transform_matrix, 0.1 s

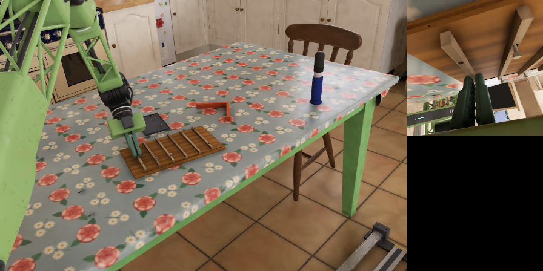R 780 -34 19, -61 -37 -70, 51 -86 0, 4. Base. Camera -150 -360 633, 86 10 -50, 8 -99 -7
matrix: 0.599 0.515 -0.614 0.780 0.358 -0.857 -0.370 -0.034 -0.717 0.002 -0.698 0.019; gripper: 0.004
base: 0.000 0.000 0.000

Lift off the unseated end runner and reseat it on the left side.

matrix: 0.598 0.515 -0.614 0.780 0.358 -0.857 -0.370 -0.034 -0.717 0.002 -0.697 0.017; gripper: 0.000
